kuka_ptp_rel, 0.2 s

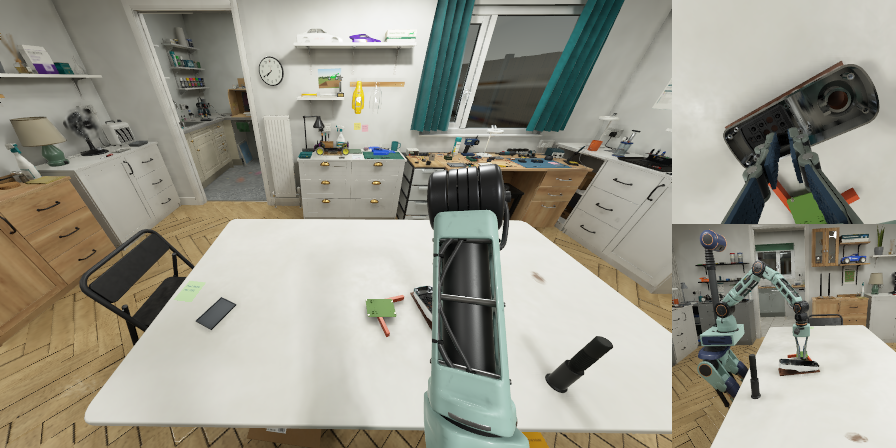R joints 6 44 -25 91 23 50 53, 531 -215 97, 0 0 -100, -100 5 0, 15. Torso joints 329. Base. Head 1 33. Camera 9 136 726, 84 1 -54, 1 -100 0

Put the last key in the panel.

PTP_REL {A1 1.72, A2 3.89, A3 3.11, A4 -4.88, A5 -1.30, A6 -0.03, A7 -7.15}
GRIP(9.7)
